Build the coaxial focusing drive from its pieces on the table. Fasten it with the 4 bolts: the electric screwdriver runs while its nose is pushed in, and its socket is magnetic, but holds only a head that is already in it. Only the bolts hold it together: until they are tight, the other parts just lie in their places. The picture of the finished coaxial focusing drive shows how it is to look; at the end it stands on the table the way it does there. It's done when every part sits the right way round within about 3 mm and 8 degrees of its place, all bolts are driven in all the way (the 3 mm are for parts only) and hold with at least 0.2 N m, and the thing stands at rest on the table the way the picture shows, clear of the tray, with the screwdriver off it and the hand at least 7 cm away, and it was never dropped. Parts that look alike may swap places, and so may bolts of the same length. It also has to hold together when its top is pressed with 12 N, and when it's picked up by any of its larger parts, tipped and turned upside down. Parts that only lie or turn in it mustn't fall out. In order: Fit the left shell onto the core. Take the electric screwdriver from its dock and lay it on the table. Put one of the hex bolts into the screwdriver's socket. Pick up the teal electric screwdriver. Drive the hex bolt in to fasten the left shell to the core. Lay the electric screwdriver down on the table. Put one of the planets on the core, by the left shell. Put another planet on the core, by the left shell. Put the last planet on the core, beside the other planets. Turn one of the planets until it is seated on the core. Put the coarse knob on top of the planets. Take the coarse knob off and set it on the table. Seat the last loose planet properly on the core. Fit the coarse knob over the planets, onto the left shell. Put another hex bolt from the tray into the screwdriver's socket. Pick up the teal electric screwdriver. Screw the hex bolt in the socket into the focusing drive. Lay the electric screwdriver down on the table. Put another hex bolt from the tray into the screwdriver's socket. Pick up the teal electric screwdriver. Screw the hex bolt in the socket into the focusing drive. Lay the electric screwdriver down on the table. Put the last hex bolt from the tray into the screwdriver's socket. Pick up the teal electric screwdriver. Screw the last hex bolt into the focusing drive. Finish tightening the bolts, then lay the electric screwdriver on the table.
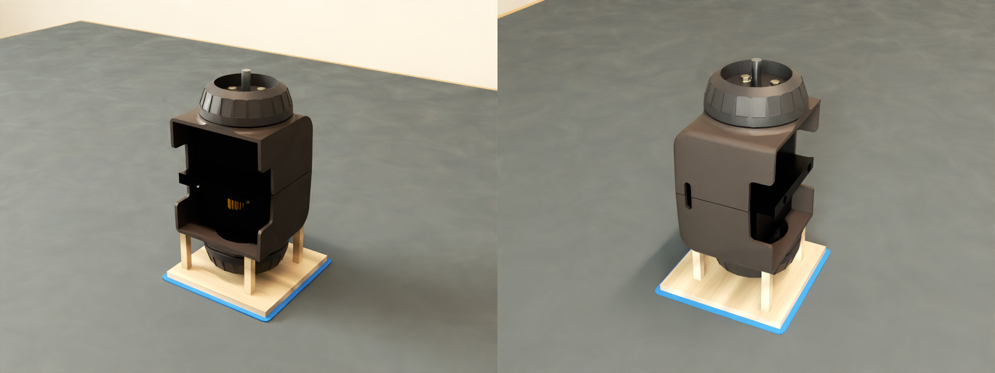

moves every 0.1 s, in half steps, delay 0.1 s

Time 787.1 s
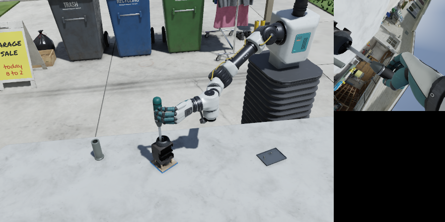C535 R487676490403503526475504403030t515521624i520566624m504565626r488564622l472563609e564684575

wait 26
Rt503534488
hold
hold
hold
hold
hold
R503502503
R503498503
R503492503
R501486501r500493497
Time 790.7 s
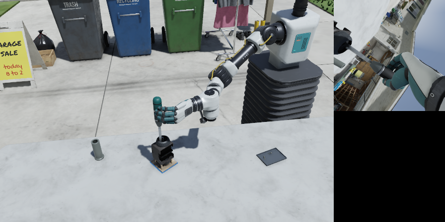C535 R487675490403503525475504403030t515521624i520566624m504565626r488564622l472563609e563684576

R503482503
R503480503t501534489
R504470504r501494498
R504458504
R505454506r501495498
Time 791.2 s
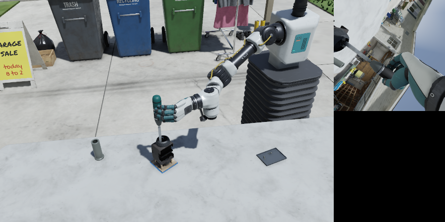C535 R487672490403503526475505403030t517521624i521567624m505565626r488564621l472563609e563682575

R507454505499500499500i500487496
R511460500499500496500t498533488
R526476495499496490500r500496499
R541502492501494483500t497533488
R560524488501492475500
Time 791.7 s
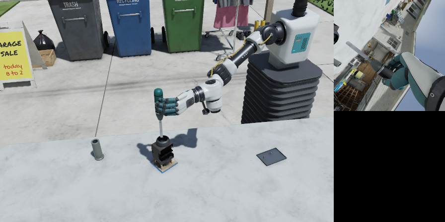C535 R490665489403508524476505403030t518522624i521567625m505565626r488563621l472563609e562680574

R573538485503490468500i500486496
R581544482503488462500
R583548481503488462500t496533489
R583548481502488460500
R584550482502488460500
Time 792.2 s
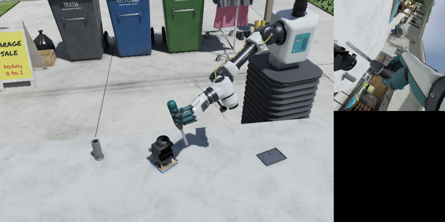C535 R507677484407534516487512402030t517522624i521567625m505565626r488564621l472563609e565683573

R586548481502488460500
R586550481502488460500
R583548481502488460500
R583548481502488460500
R581548482502488460500
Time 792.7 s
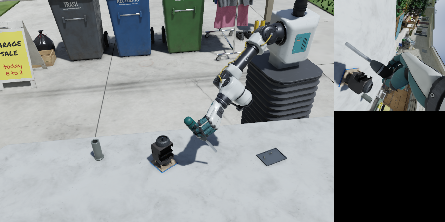C535 R528691479422562508502516401030t517521624i521567625m505565626r488564621l472563609e569688571

R581550482503488459500t496533488
R580550481503488459500
R579550479502488460500
R579550479502488460500r501494498
R579550479502488460500
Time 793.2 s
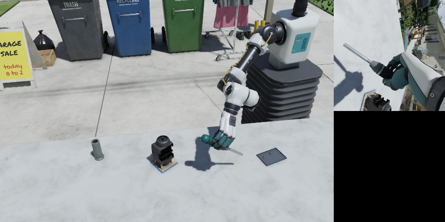C535 R547706473445584503517515403030t515521624i521567625m505565626r488565622l472563609e574691568

R579552479502488460500
R579552479502488460500r500494498
R579554479502488460500
R580552478502488460500
R579552479502488460500t499533489
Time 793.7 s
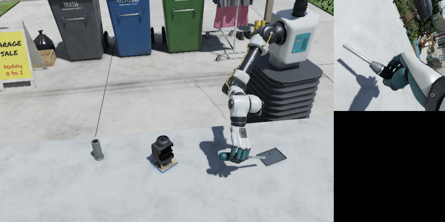C535 R567720467475597501530509405030t514521624i521567625m505565626r488565622l472563609e580694565

R574550480502488463500
R563548486501490469500
R547546489501494477500
R528542496501496486500
R516540499499498493500
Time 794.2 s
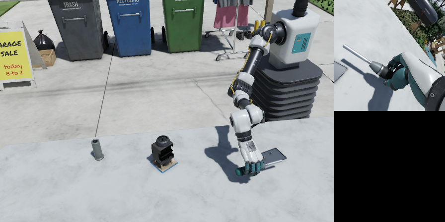C535 R582733463500600501539501408030t514521624i521566625m505565626r488565621l472563609e587696561

R507534502
R503526503
R501510504500500500500
R501500504t500534489
hold
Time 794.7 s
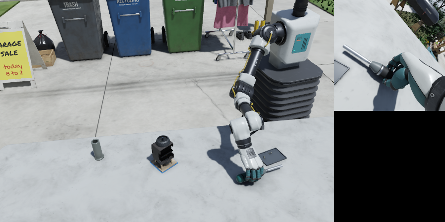C535 R584741463502600501540500408030t514521624i521566625m505565626r488565621l472563609e589698561

hold
Rm500486494
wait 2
R503494503
R503498503
R503502503t501534488
R501502501
R501502501
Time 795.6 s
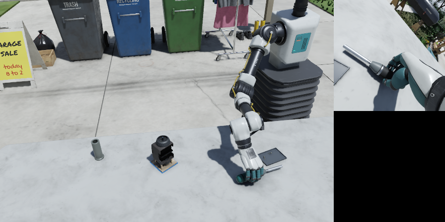C535 R584742463502600501540500408030t514521624i521566625m504565626r488564621l472563609e589698561

R501500501
R501500504
R501502504
R503504503
R503492503
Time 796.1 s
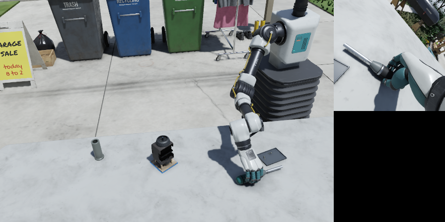C535 R584743462502600501540500408030t515521624i521567625m504565626r488565621l472563609e590698561

hold
hold
hold
Rt501534489r501495498
hold
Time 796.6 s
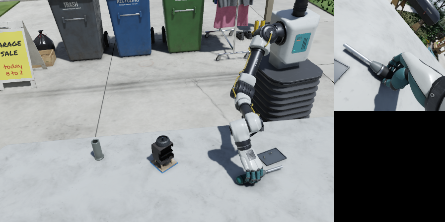C535 R584743462502600501540500408030t515521624i521567625m504565626r488564621l472563609e590698561

hold
hold
R503496503t500527493i499490497m500489496r500496499
Rt500511498i500496499m500496499r500499500
Rt500499500i500501500m500501500r500501500l500501500
Rt500497500i501503500m500503500r500503500l500503500
